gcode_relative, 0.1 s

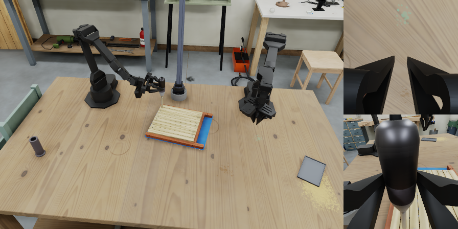R 160 -79 179, 7 97 -25, 100 -7 -1, 36. L 359 392 151, 2 0 -100, 72 69 1, 17. Camera 1300 84 1005, -74 -7 -66, -10 100 0

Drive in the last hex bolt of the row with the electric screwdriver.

T1 G91 G1 X-0.7 Y-0.6 Z-1.2 A0.2 B-0.2 C0.1 S31.8
T2 G91 G1 X0.0 Y0.0 Z0.0 A0.0 B0.0 C0.0 S16.5
